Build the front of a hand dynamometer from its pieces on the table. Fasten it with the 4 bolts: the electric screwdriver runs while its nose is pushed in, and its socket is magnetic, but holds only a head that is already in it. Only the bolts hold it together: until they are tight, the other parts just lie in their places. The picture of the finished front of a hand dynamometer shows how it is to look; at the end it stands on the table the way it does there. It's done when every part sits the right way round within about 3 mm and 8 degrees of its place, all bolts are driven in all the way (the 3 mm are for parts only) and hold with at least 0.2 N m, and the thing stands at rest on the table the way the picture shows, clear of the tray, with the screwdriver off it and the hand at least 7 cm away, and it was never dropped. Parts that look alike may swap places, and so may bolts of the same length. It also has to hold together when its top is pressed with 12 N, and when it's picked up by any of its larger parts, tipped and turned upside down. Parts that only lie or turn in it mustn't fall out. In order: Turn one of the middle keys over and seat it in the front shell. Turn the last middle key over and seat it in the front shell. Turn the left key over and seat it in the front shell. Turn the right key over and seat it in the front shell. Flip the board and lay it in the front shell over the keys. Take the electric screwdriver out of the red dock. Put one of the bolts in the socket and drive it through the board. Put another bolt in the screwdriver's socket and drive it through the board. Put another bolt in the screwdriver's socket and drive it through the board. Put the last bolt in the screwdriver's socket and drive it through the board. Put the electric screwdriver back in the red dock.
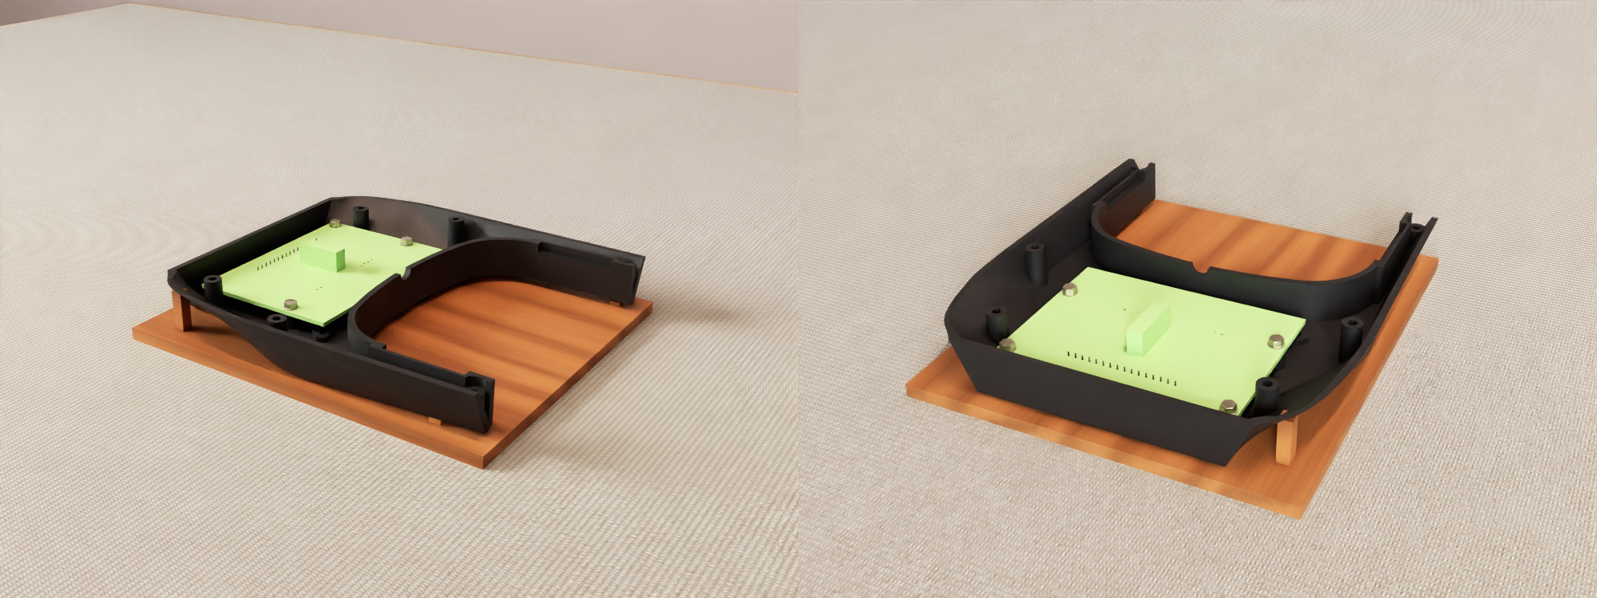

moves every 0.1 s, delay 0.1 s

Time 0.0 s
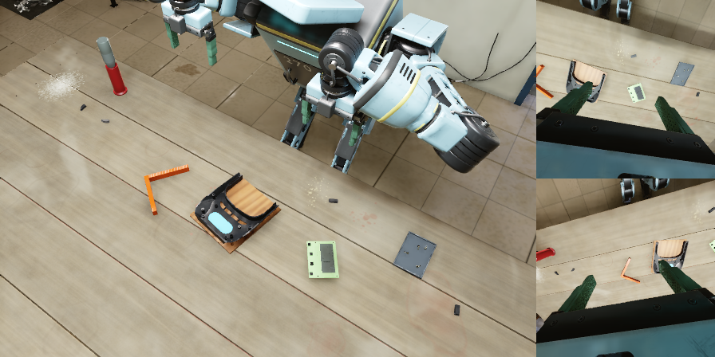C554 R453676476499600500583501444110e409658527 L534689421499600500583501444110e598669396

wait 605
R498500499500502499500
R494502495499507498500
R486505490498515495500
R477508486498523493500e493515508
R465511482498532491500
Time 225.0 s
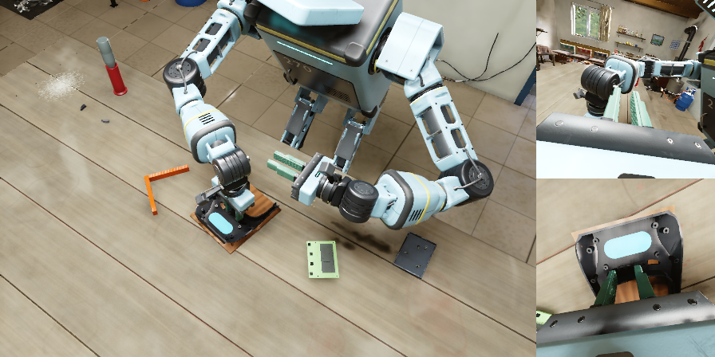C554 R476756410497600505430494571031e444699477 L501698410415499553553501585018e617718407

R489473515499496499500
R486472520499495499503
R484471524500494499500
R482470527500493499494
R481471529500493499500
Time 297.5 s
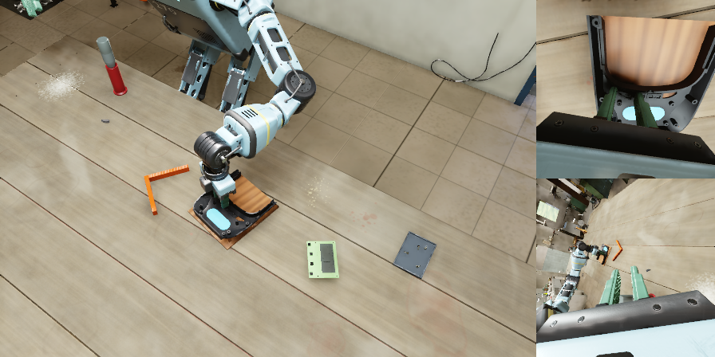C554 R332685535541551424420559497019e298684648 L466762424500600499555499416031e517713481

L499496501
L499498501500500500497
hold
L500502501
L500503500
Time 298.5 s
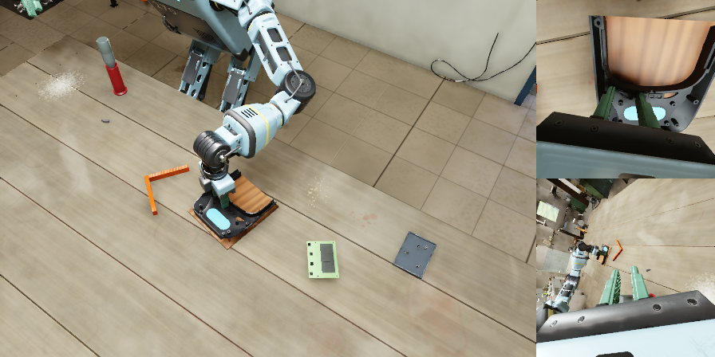C554 R332685535541551424420559497019e298684648 L466762424501600499555499416037e517713481

hold
hold
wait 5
L500500500500500500497
L500500500500500500496
hold
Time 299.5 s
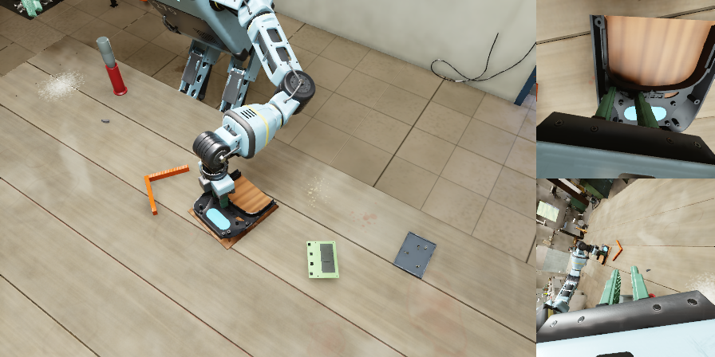C554 R332685535541551424420559497019e298684648 L465762424501600500555499416031e517713481

L500500500500500500497
hold
L500500500500500500497
hold
hold
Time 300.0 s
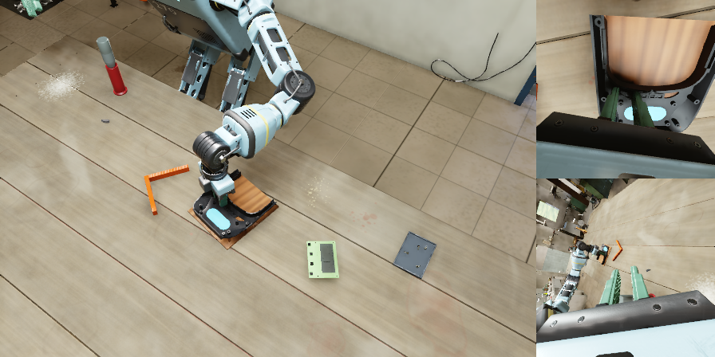C554 R332685535541551424420559497019e298684648 L465762424501600500555499416024e517713481

hold
hold
hold
L500500500500500500507
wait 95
L500498501
L500494501
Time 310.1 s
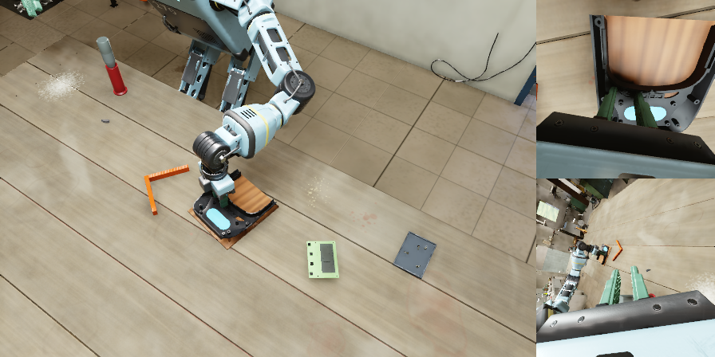C554 R332685535541551424420559497019e298684648 L465762424501600500555499416031e517713481

L501489500
L499485501
L495482504500501500500
L490480509500502500500
L483479515500503500500
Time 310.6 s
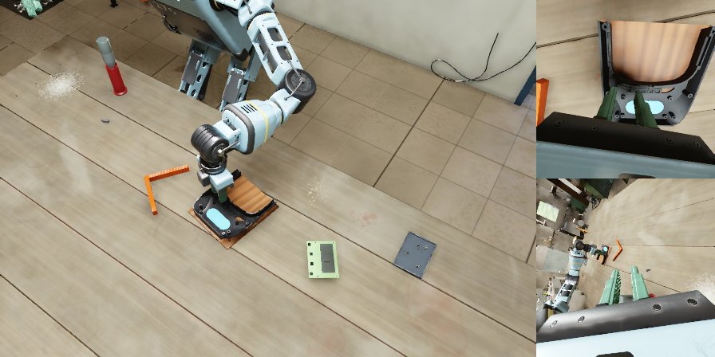C554 R332685535541551424420559497019e298684648 L465756425500600500554499416031e517711480

L476480519500504500500
L470481523500505500500e491494493
L466483527500506500500e491488492
L466486529501506500500e489487492
L466490530501506500497e486490492
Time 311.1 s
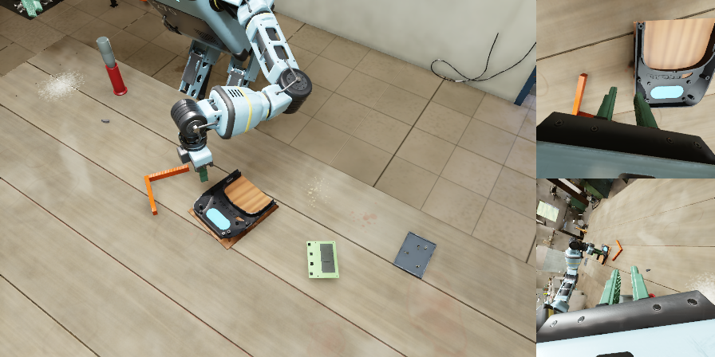C554 R332685535541551424420559497019e298684648 L451745436500600499547499412031e514708477

L465494529501506500509e483491491
L463496529501506501500e479494491
L462498528500505501500e477494491
L462500528500505500497
L462501530501506500500e471497493
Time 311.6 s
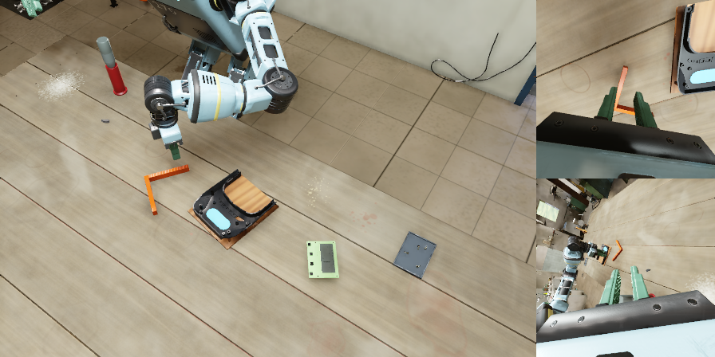C554 R332685535541551424420559497019e298684648 L431742452500600499537499407030e503703473

L463501531501506500500e471494494
L463500531500506501500
L463500531500506501500e467499496
L464499530500506500500e465495497
L463498529500506500500e464488498
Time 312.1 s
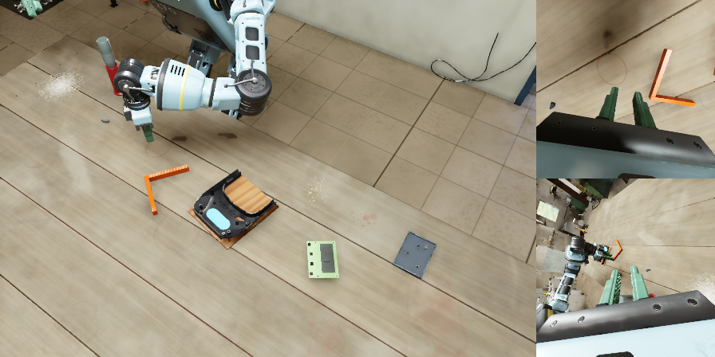C554 R332685535541551424420559497019e298684648 L411742469500600500527500404027e486702469

L463499529501506500500
L464501528501506500500
L464504528500506501500
L465507529500505501500e463502508
L466511529500505500500
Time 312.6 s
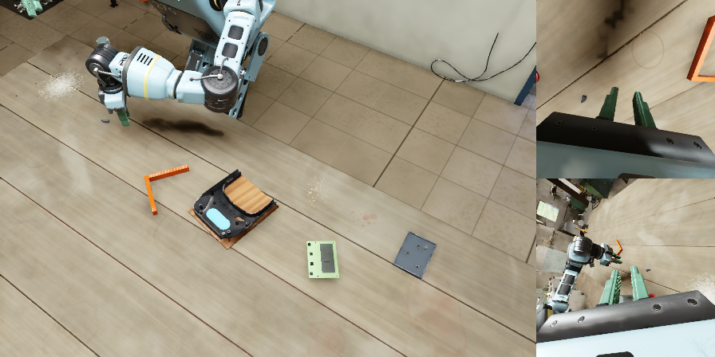C554 R332685535541551424420559497019e298684648 L391742485500600500515500401027e465700471

L466513528500506500500
L467517527500506501500
L469521525500506501500
L473521522500505501500
L479520517500503500500
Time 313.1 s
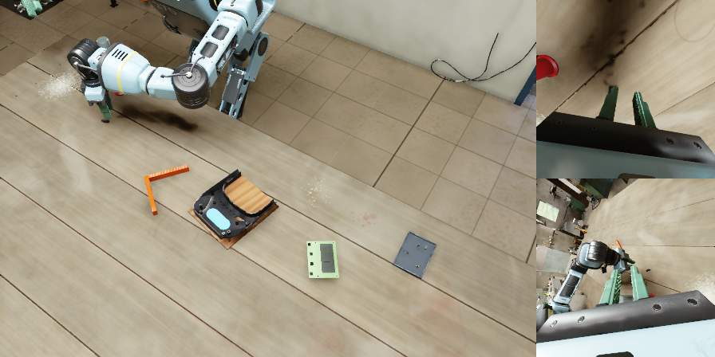C554 R332685535541551424420559497019e298684648 L373751500500600500505500400027e446704478

L485517511500502500500
L491514507500502501500
L496510503500501501500
L499507501
hold
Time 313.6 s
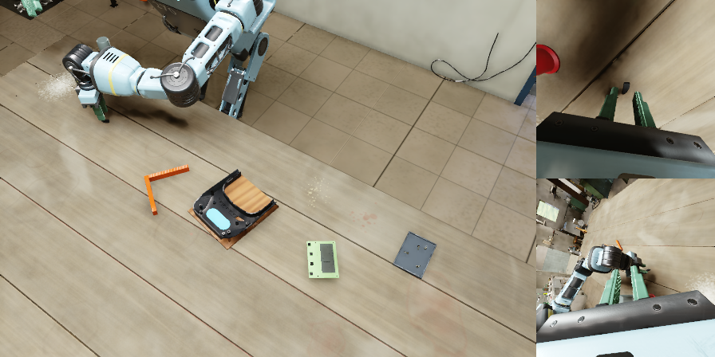C554 R332685535541551424420559497019e298684648 L366759505500600500501500400027e439708483

hold
hold
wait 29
L500501500500500500497
L499503499500499500496
L499506499
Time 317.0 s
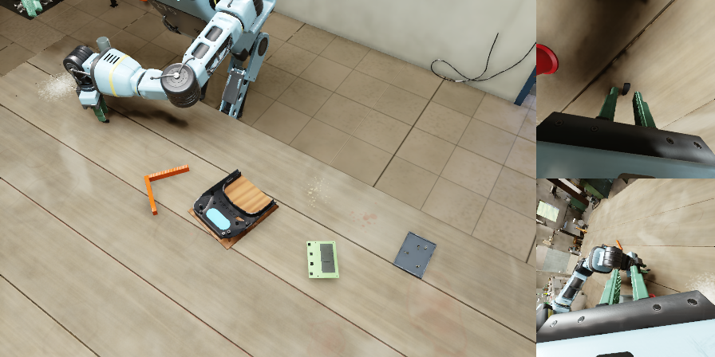C554 R332685535541551424420559497019e298684648 L366760505500600501501501400024e439709483

L500508499500499500500e500500500
L500509499500499500500
L500509499500499500500
L500508500
L499504500
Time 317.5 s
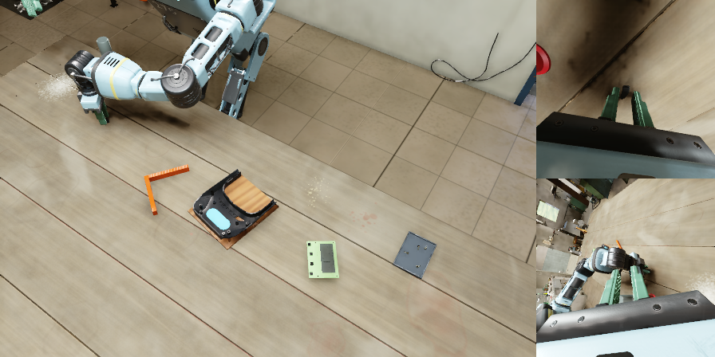C554 R332685535541551424420559497019e298684648 L365764505500600501503501400023e439710484

L499502500
L500501500
hold
hold
hold
L500500500500500500497
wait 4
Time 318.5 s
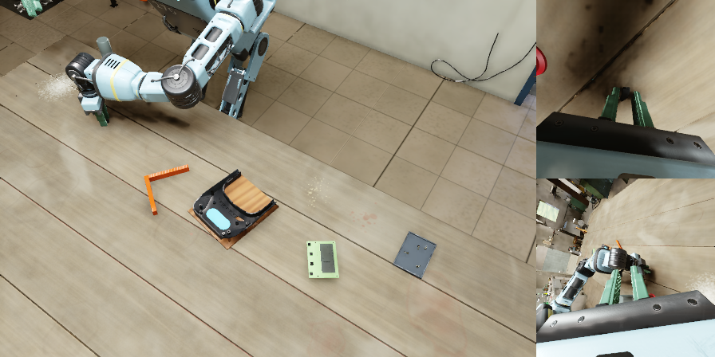C554 R332685535541551424420559497019e298684648 L365766505500600501503501400023e439710484

hold
L500500500500500500497
hold
L500500500500500500497
hold
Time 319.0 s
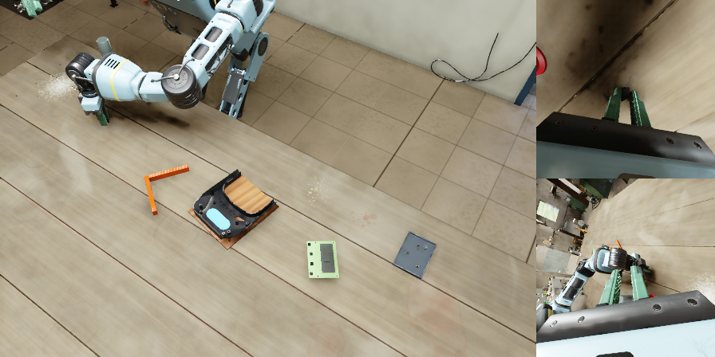C554 R332685535541551424420559497019e298684648 L365766505500600501503501400014e439710484

L500500500500500500497
hold
hold
L500500500500500500497
hold
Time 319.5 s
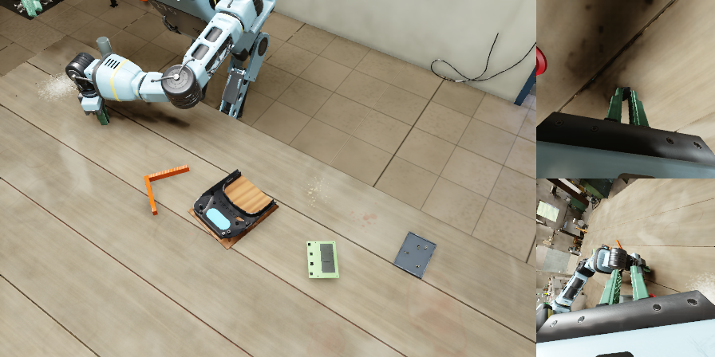C554 R332685535541551424420559497019e298684648 L365766505500600501503501400012e439710484

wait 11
L500498500
L500495500
L500492500
L500488500
L500484500
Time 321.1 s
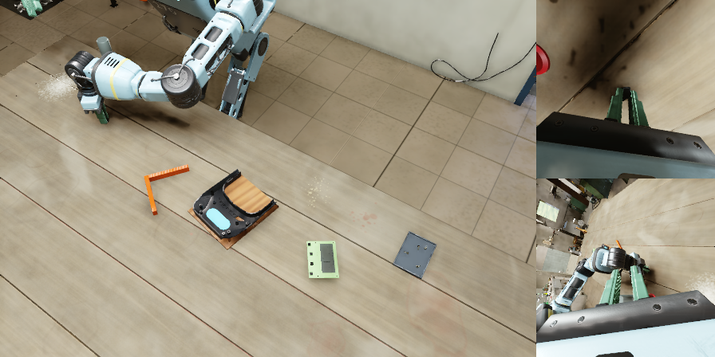C554 R332685535541551424420559497019e298684648 L365764505500600501503501400012e439710484

L500481499
L500479499
L500477500
L500477501
L500479501
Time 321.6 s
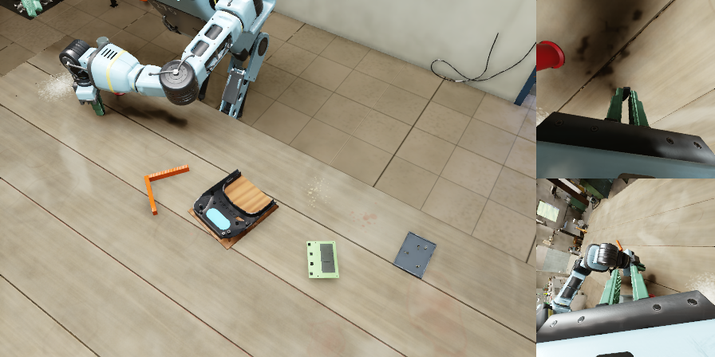C554 R332685535541551424420559497019e298684648 L365753505500600501503501400012e439705482

L500483501
L500489501
L500494500
hold
hold
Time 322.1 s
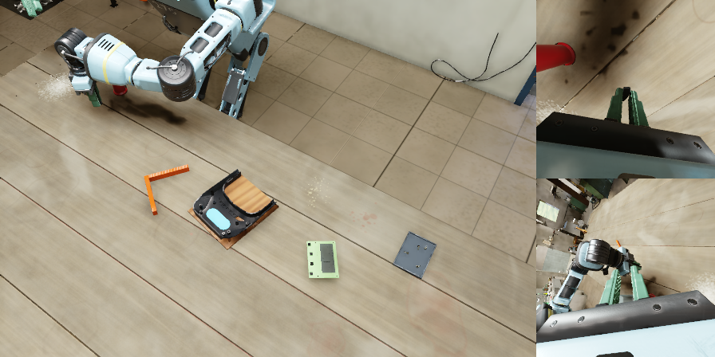C554 R332685535541551424420559497019e298684648 L365745505500600501503501400012e438701482

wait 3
B500502500
B500504500
B500507500
B500509500
B500511500
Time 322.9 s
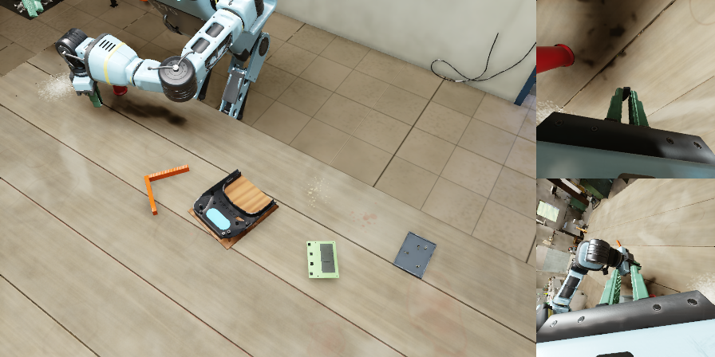C554 R333685534541551424420559497019e299684647 L367745504500600501503501400012e439701481

B500513500
B500516500
B500518500
B500520500
B500522500
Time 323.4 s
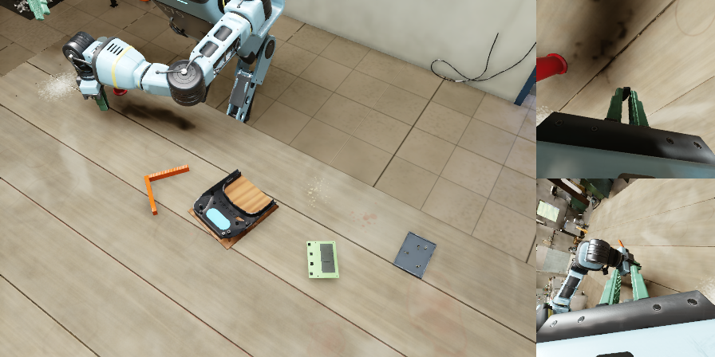C554 R340685530541551424420559497019e306684643 L373745500500600501503501400012e446701477

B500523500
B500525500
B500527500
B501529500
B501531500
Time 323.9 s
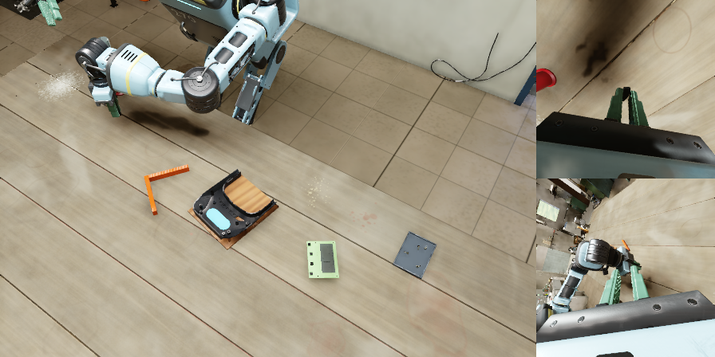C554 R351685523541551424420559497019e317684636 L384745493500600501503501400012e457701470

B500532500
B500533500
B500534500
B500536500
B500537500
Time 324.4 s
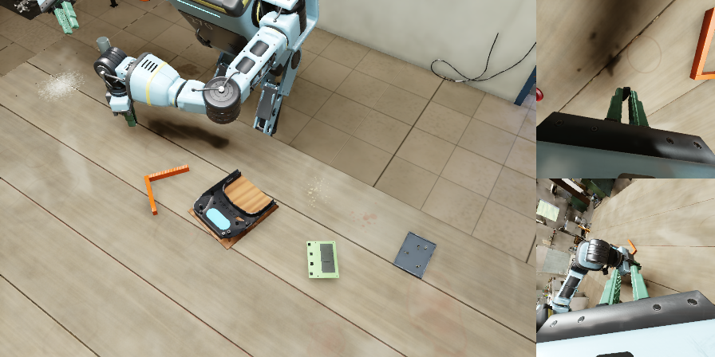C554 R365685513541551424420559497019e331684626 L399745483500600501503501400012e471701460

B500538499
B500538499
B500539500
B500540500
B501540500
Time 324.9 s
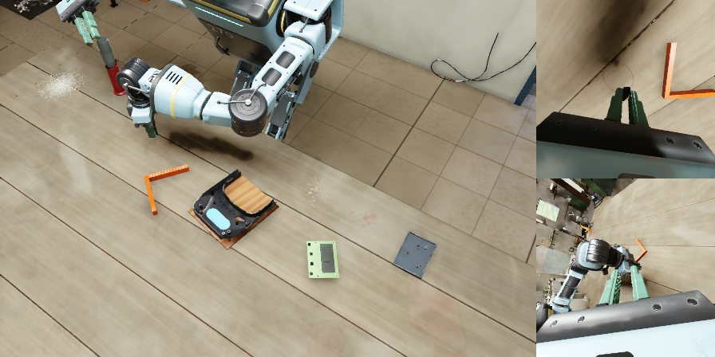C554 R382685501540551424420559497019e349684615 L416745471500600501502501400012e488701448

B501540500
B500540500
B500540500
B500540500
B500540500
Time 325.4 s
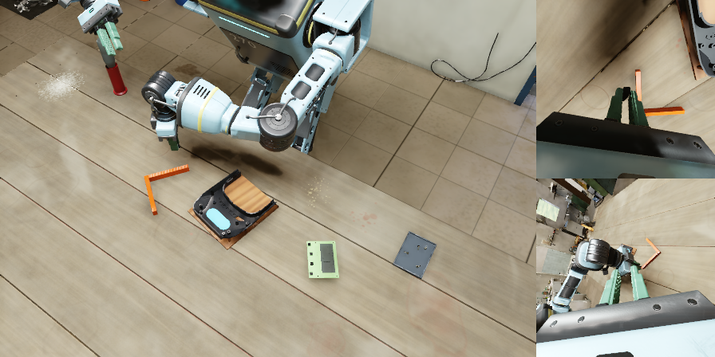C554 R401685489540551424420559497019e367684602 L434745459500600501502501400012e506701436

B500539500
B500539500
B500538500
B500537500
B500536500
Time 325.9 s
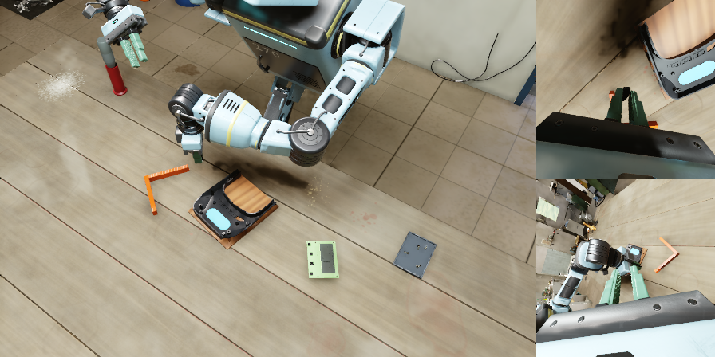C554 R419685477540551424420559497019e385684590 L452745447500600501502501400012e524701424

B501536500
B501534500
R500500499 B500533500
B500531500
B500530500
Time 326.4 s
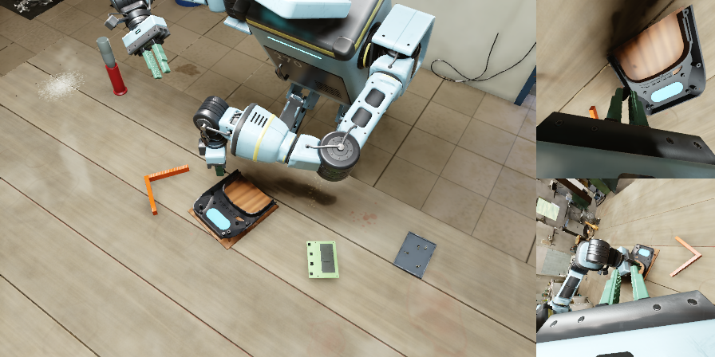C554 R434685466540551424420559497019e401684579 L468745436500600501502501400012e540701413

B500528500
B500527500
B500525500
B500523499
B500521499
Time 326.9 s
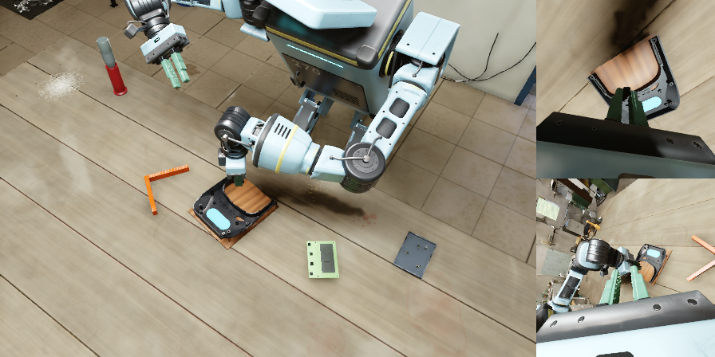C554 R447685458540551424420559497019e413684571 L480745428500600501502501400012e553701404

B500519500
B500517501
B500515500
B500512500
B500510500
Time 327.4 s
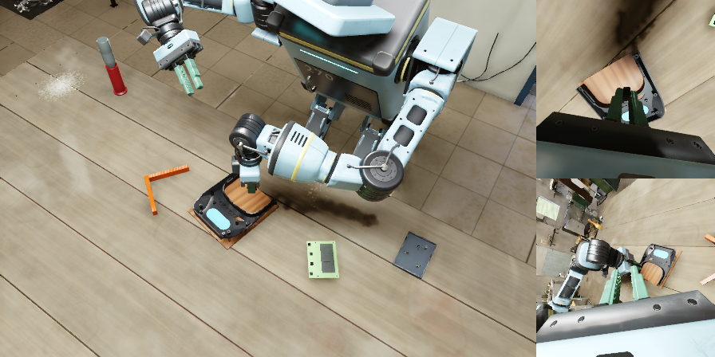C554 R456685452540551424420559497019e422684565 L489745422500600501502501400012e561701399

B500508500
B500506500
B500504500
hold
hold
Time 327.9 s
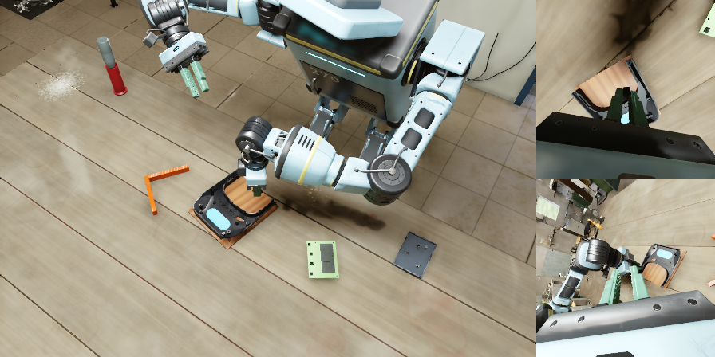C554 R459685450540551424420559497019e425684563 L492745420500600501502501400012e564701397

hold
hold
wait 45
L500499500
R500501499500500498500 L500497500
R500502498500499497500 L500493500
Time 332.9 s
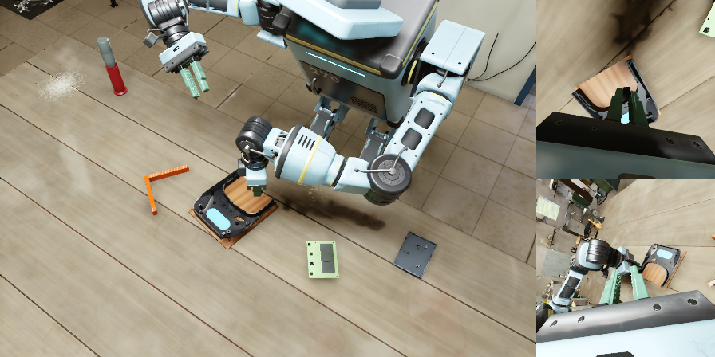C554 R459685450540551424420559497019e425684563 L492745420500600501502501400012e564701397

R500503497500499495500 L500489500500500501500
R500503496500499492504 L499486500501501502500
R500504495500499490500 L497484501503503504500
R501505494500498490503 L495483501505504507500
R501506494500498489500 L493484502507505510500
